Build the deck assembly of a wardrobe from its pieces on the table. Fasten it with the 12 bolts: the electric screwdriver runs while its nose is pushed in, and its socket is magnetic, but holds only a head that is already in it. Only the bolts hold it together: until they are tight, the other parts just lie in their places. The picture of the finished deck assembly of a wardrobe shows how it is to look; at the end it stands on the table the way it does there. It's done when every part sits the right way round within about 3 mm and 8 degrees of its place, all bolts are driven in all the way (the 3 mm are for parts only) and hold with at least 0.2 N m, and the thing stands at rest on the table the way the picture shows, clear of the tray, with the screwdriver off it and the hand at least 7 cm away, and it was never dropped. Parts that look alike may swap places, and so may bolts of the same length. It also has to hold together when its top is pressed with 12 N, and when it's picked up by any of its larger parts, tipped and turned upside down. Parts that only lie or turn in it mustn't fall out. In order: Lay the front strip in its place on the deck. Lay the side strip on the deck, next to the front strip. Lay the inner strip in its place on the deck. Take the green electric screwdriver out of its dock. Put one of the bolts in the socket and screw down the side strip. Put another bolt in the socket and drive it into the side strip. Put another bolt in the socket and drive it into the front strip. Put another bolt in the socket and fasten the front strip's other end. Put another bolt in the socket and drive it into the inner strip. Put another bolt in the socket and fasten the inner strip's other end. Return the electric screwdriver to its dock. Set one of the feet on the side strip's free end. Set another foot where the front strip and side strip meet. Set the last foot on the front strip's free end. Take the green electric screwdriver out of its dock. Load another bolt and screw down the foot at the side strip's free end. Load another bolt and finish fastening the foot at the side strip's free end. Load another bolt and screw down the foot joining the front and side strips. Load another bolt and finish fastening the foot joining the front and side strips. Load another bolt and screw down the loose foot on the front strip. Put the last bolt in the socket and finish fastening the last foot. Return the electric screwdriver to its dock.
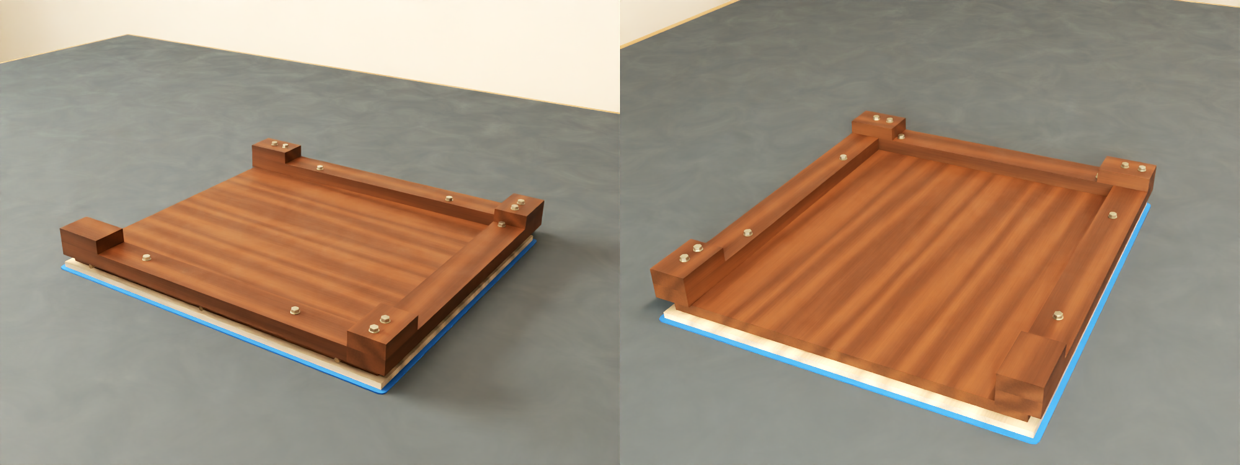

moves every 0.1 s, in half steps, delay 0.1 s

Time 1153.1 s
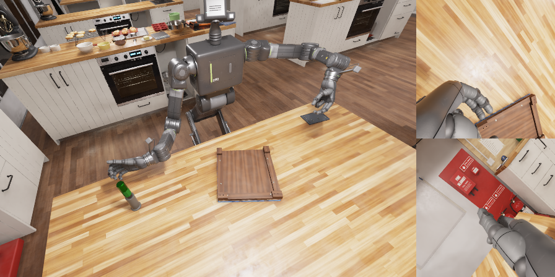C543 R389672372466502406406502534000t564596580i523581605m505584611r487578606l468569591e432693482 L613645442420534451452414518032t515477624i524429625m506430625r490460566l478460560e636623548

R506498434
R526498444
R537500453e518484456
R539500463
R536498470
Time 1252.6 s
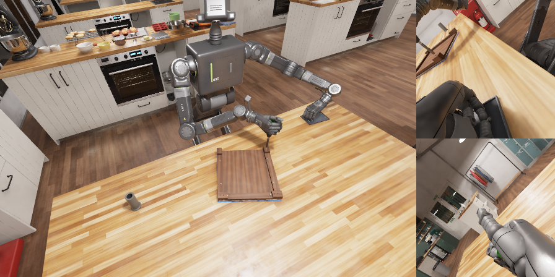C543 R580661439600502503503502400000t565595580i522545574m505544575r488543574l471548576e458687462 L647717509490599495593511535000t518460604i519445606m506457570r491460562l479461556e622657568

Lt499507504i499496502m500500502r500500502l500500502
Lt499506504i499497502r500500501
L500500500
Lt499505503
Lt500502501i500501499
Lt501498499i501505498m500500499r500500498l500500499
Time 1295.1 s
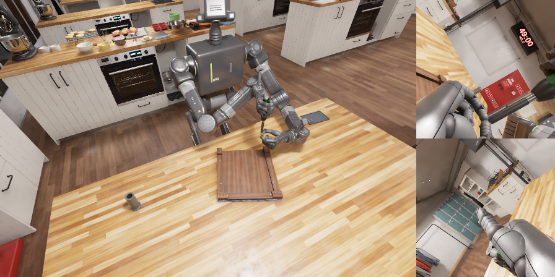C543 R563626419570501428428500430000t565595580i522545574m505544574r488542574l471547576e486664445 L550671431409482538538501592000t518460606i519447607m506455563r490457556l478459551e595677512

Lt500503500i499497500
Lt500504500i499496500
Lt500506501i499494500m500501505r500500503l501502502
Lm500502507r500502506l501502506
Lm500501508r500501504
Lm500500506r500502506l500501503
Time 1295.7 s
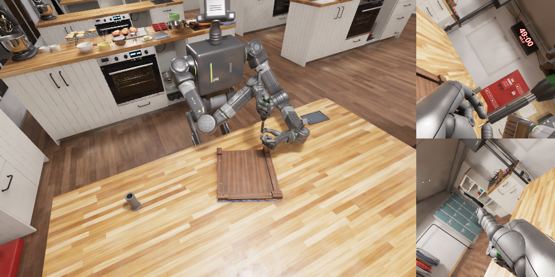C543 R563626419570501428428500430000t565595580i522545574m505544574r488542574l471547576e486664445 L550671431409482538538501592003t518466606i518440607m506456567r490458559l479460553e595677512

L500500500m500500505r500502503l500500502
R497496503 Lm500500502r500502503l500500502
R497494503 L508500497m500500502r500500502
R497492503 L519500493l500500502
R499488502500498500500 L529504494501502494500
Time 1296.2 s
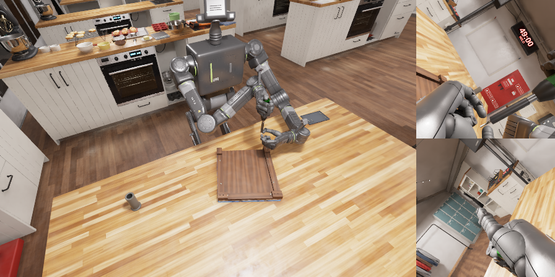C543 R563626419570501428428500430000t565595580i522545574m505544574r488542574l471547576e486664445 L551671430409482538538501592005t518468606i518438607m506457573r490460565l479461558e595676511

R500488504500494500500 L535510501501502487500r500500501
R505496509502486501500 L532514517504504478500
R510512516502476501500e478530514 L528518530505506469500
R517526521500468500500 L522520543506510463500
R520540523500464500500 L520522547505510460500
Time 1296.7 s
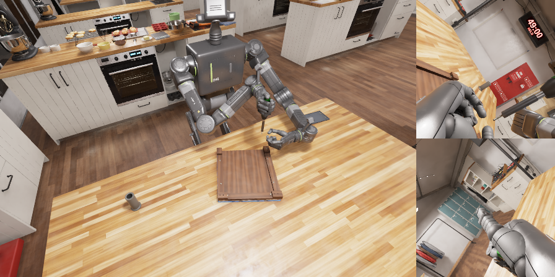C543 R564625421575501434434500425000t565595580i522545574m505544574r488542574l471547576e485666445 L559674432409492540540494591005t518468606i518438607m506457574r490460566l478461559e601673511

R520542523500460500500 L518522548505510460500
R522546523502458501500 L519522546504510458500
R522546523502458501500 L519522546506510459500
R522548523500458500500 L516522547505510460500
R522548523499458502500 L515522549505510460500
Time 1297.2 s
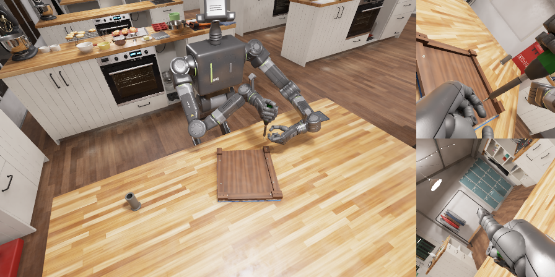C543 R571636427592501461461501408000t565595580i522545574m505544574r488542574l471547576e473672446 L564681443414520547543477587005t518468606i518438607m506457574r490460566l478461559e611667519

R521548525499458502500 L513522548505510460500
R522548523501460503500 L514524546506510459500
R521548521502462501500 L514524546505510460500
R517548516502470501500e467496489 L515522544505510460500
R509546513500480500500 L517522541504508462500
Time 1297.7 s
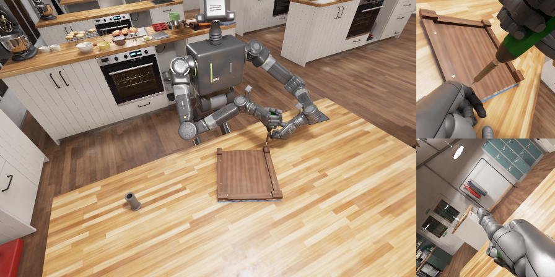C543 R578648434600501494494501400000t565595580i522545574m505544574r488542574l471547576e461673444 L569688455429544555539459583005t518468606i518438607m506457574r490460566l478461559e618662525

R504538506499488502500 L514518533503508469500
R499526502 L508512526502506477500e514480508
R497514501 L503504517502504486500
hold
hold
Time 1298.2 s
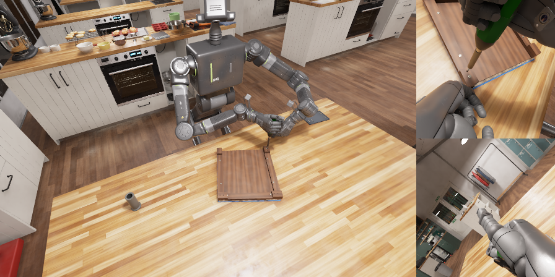C543 R579656436600501504504501400000t565595580i522545574m505544574r488542574l471547576e457674444 L572693462444557560532449579005t518468606i518438607m506457574r490460566l478461559e622657529

hold
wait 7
L497498501
hold
hold
hold
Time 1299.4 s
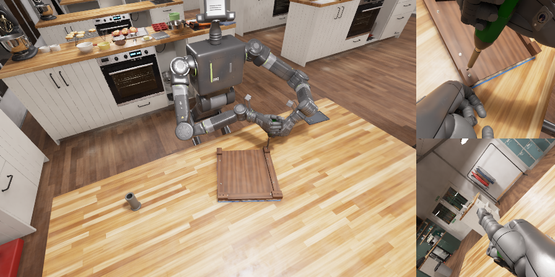C543 R580657436600501504504501400000t565595580i522545574m505544574r488542574l471547576e457674445 L572693462444557560532448579005t518468606i518438607m506457574r490460566l478461559e622657529

hold
hold
hold
hold
hold
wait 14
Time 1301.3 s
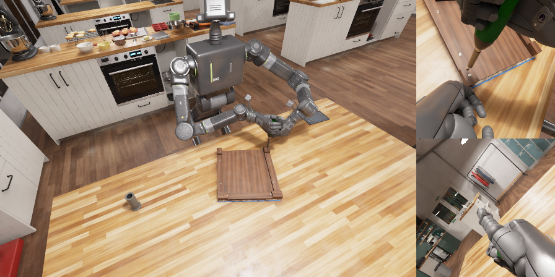C543 R580657436600501504504501400000t565595580i522545574m505544574r488542574l471547576e457674445 L572693462444557560532448579005t518468606i518438607m506457574r490460566l478461559e622657529

hold
hold
hold
hold
hold
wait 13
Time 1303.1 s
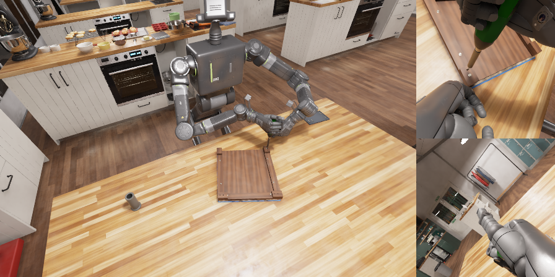C543 R580657436600501504504501400000t565595580i522545574m505544574r488542574l471547576e457674445 L572693462444557560532448579005t518468606i518438607m506457574r490460566l478461559e622657529

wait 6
R496496500
R496496498
R497496497
hold
R496498500
R497500501
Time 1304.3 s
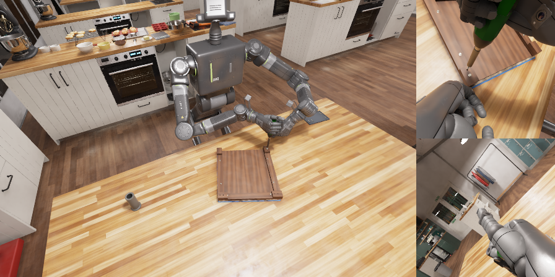C543 R580657435600501504504501400000t565595580i522545574m505544574r488542574l471547576e457674444 L572693462444557560532448579005t518468606i518438607m506457574r490460566l478461559e622657529

R497502503
R497504501
R497504501
R497504501
R497504501
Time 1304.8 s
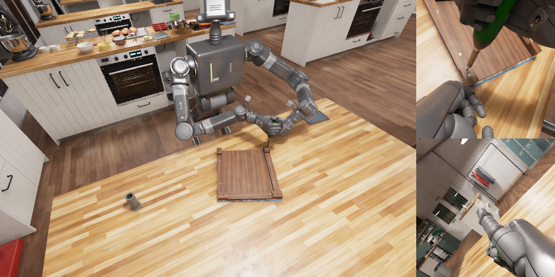C543 R579658435600501504504501400000t565595580i522545574m505544574r488542574l471547576e456675445 L572693462444557560532448579005t518468606i518438607m506457574r490460566l478461559e622657529

R497506503
R497506501
R497508501
R497508501
R497508501
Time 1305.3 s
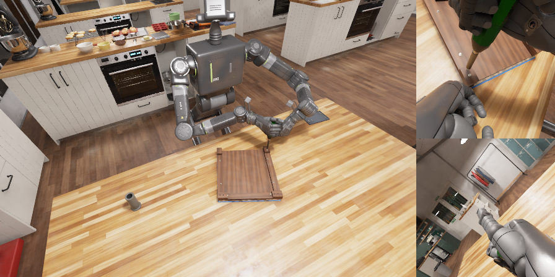C543 R579660435600501504504500400000t565595580i522545574m505544574r488542574l471547576e456675446 L572693462444557560532448579005t518468606i518438607m506457574r490460566l478461559e622657529

R497508501
R497508501
R495508502
R497496501
hold
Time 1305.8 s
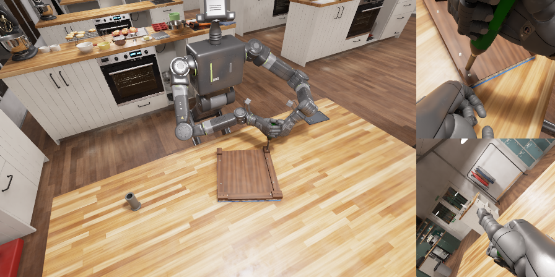C543 R579662435600501504504500400000t565595580i522545574m505544574r488542574l471547576e456676447 L572693462444557560532448579005t518468606i518438607m506457574r490460566l478461559e622657529

hold
hold
hold
hold
hold
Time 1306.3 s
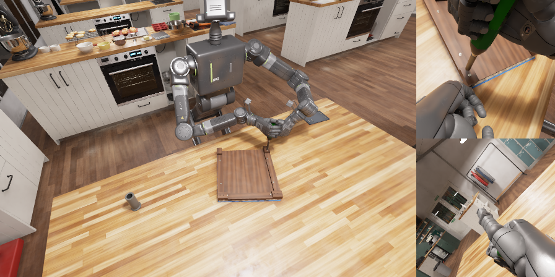C543 R580662435600501504504501400000t565595580i522545574m505544574r488542574l471547576e456676446 L572693462444557560532448579005t518468606i518438607m506457574r490460566l478461559e622657529

hold
hold
hold
hold
hold
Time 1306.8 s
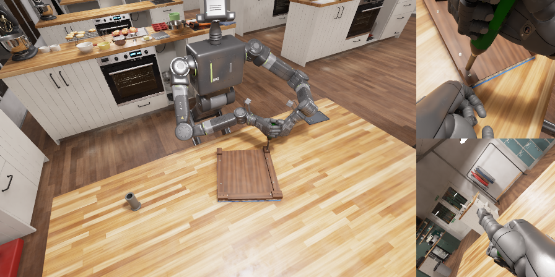C543 R580662435600501504504501400000t565595580i522545574m505544574r488542574l471547576e456676446 L572693462444557560532448579005t518468606i518438607m506457574r490460566l478461559e622657529

hold
hold
hold
hold
hold
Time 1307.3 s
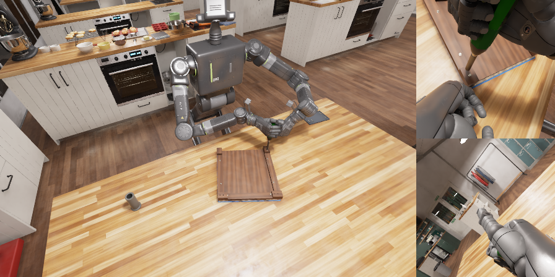C543 R580662435600501504504501400000t565595580i522545574m505544574r488542574l471547576e456676446 L572693462444557560532448579005t518468606i518438607m506457574r490460566l478461559e622657529

hold
hold
hold
hold
hold
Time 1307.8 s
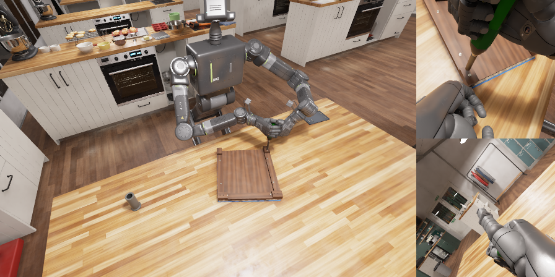C543 R580662435600501504504501400000t565595580i522545574m505544574r488542574l471547576e456676446 L572693462444557560532448579005t518468606i518438607m506457574r490460566l478461559e622657529

hold
hold
hold
hold
hold
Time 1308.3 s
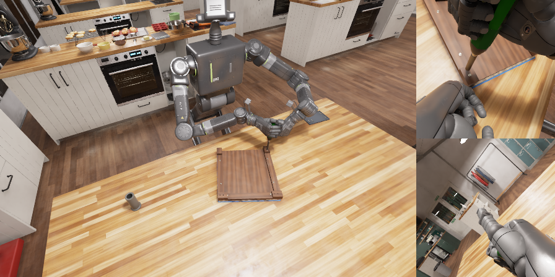C543 R580662435600501504504501400000t565595580i522545574m505544574r488542574l471547576e456676446 L572693462444557560532448579005t518468606i518438607m506457574r490460566l478461559e622657529

hold
hold
hold
hold
hold
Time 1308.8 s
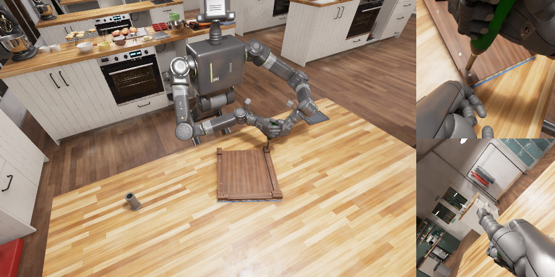C543 R580662435600501504504501400000t565595580i522545574m505544574r488542574l471547576e456676446 L572693462444557560532448579005t518468606i518438607m506457574r490460566l478461559e622657529

hold
hold
hold
hold
hold
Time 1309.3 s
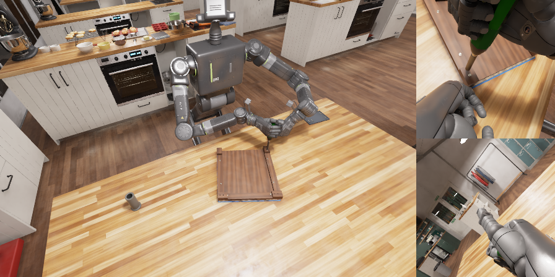C543 R580662435600501504504501400000t565595580i522545574m505544574r488542574l471547576e456676446 L572693462444557560532448579005t518468606i518438607m506457574r490460566l478461559e622657529

hold
hold
hold
hold
R497498501 L500498500
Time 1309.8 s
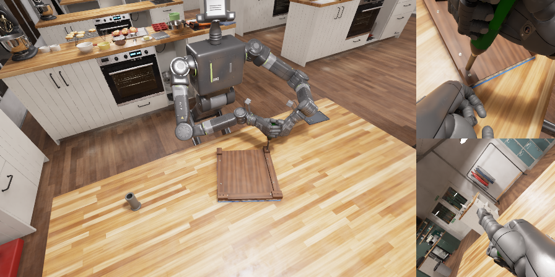C543 R580662435600501504504501400000t565595580i522545574m505544574r488542574l471547576e456676446 L572693462444557560532448579005t518468606i518438607m506457574r490460566l478461559e622657529

R497500501 L512496497495498497500t500497499i501502499m500500499r500500499l501500499
R497502501 L531494490489494495500t500495498i501505498m500500497r500500497l501500497
R497504501 L557490482479490488500t500493497i501506498
R499506502 L578488474474488486500m500500497r500500497
R499508502 L590488471468486483500t499503502i499497502m500500502r500500502l500500502
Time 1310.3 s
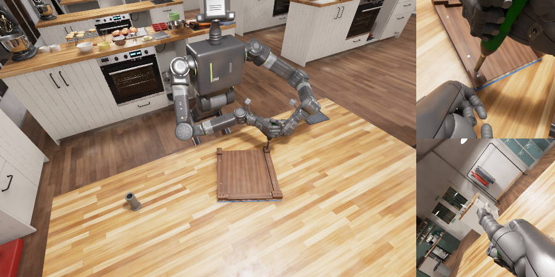C543 R580662435600501504504500400000t565595580i522545574m505544574r488542574l471547576e456676446 L578692460444563554528453584000t518463605i519442606m506457571r490460564l479461557e624655531

R497508501 L596490467465484484500r500500502l500500502
L596492469464484483500m500500502
L597494472464484481500m500499502r500500501l500500501
L591498478466484478500r500500501l500500501
R496506498 L585506486467484476500
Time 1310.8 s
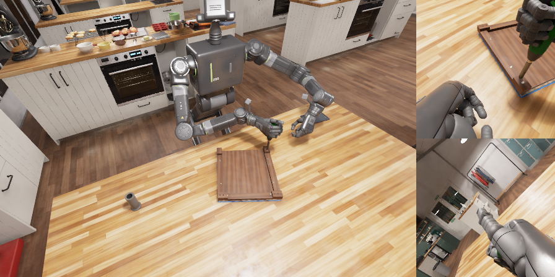C543 R580662435600502504504500400000t566595580i522545574m505544574r488542574l471547576e456676446 L601691452449582527512475596003t517466607i518440608m506457573r490460565l479461559e627651539

L578514498470484473500
L573522505471484471500
R496506498 L569524508471484471500
L569522508471484471500
L572516507474482470500
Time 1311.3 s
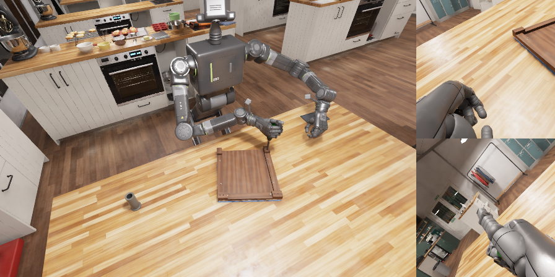C543 R580663435600502504504500400000t566595580i522545574m505544574r488542574l471547576e456676446 L621696450467594500497499600004t517466607i518439608m507456574r490460566l479461559e629650551

R496506498 L576514506477480469500e503482541
L577510509482476472500
L580506513487474472500
R496506498 L578500516489472471500
L578496518489470471500
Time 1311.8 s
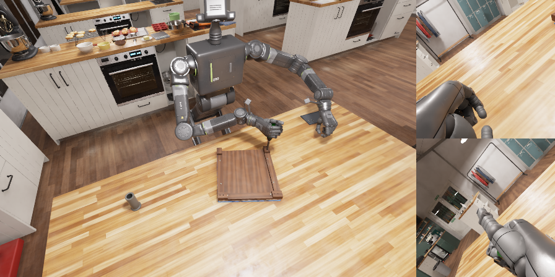C543 R580663435600502504504500400000t566595580i522545574m505544574r488542574l471547576e456676447 L640700451491597479481519596004t517466607i518439608m507456574r490460566l479461559e629646560

R496508500 L571494522491468476500
L560498528495466482500
L545500541498462490500
L529504551501460498500
L522504563503458503500
